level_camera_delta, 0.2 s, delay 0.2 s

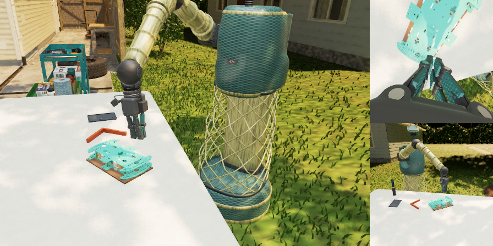R -162 459 943, 10 99 -4, 41 0 91, 6. Base. Camera 599, 1 40 92, 100 -3 0

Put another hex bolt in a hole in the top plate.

R529496494502463511494 B500500500
